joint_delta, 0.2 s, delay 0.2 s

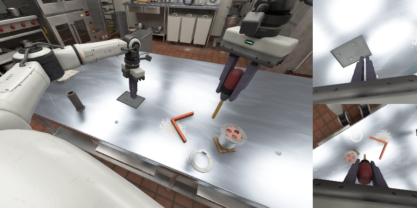R joints 113 6 -95 66 -68 97 -92, 501 -6 257, 0 0 -100, 47 88 0, 36. L joints 86 53 -88 75 -91 96 4, 503 393 69, -13 3 -99, -31 -95 1, 7. Torso joints 285. Base. Head 30 45. Camera 141 41 496, 61 35 -71, 50 -87 0

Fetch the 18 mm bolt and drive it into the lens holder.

R501500500500500501500490 L473536493428470460308502
